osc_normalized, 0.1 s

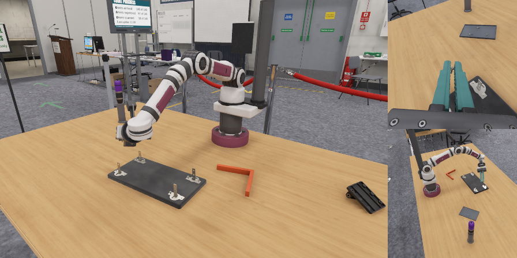R 451 -173 887, -33 -83 -45, -85 47 -23, 6. Camera 907 503 1232, -73 -57 -38, -62 79 0

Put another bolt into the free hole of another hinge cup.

[0.045, 0.050, -0.032, -0.019, 0.070, 0.082, 1.00]
